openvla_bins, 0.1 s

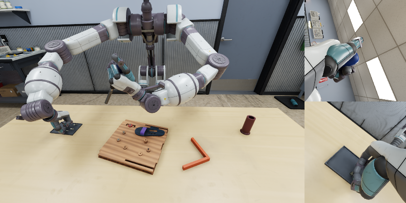R -505 169 796, 3 86 52, 0 -52 86, 0, tips 24 50 133, 28 66 135, 9 54 85. L -162 -170 528, -49 -87 6, 50 -23 84, 0, tips 86 -117 98, 31 -42 88, 7 -42 72. Base. Camera 550, -3 -85 -52

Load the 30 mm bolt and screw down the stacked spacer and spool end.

125 127 130 128 128 128 0 128 128 128 128 128 128 128 128 128 128 128 128 128 128 128 0 128 128 128 128 128 128 128 128 128 128 128 128
